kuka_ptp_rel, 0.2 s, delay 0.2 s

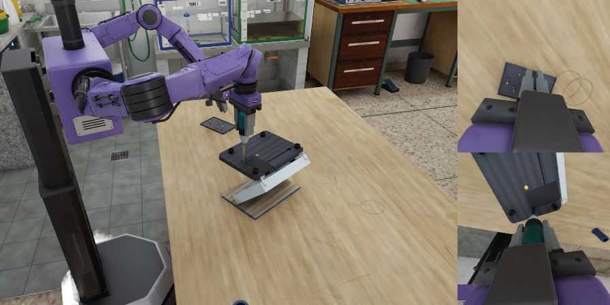R joints 154 69 31 110 -38 -105 53, 450 -369 293, -1 0 -100, 17 -98 0, 36. L joints 115 -4 12 78 -48 -34 96, 631 185 76, 35 21 -91, 52 -86 0, 9. Torso joints 764. Base. Camera 7 -1210 827, 35 76 -55, 90 -43 -1

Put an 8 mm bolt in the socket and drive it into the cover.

R: PTP_REL {A1 -0.06, A2 -0.01, A3 0.00, A4 -0.07, A5 -0.02, A6 0.04, A7 -0.08}
R: GRIP(26.0)
L: PTP_REL {A1 -0.06, A2 -0.01, A3 0.03, A4 -0.10, A5 0.04, A6 -0.07, A7 -0.02}
L: GRIP(9.3)
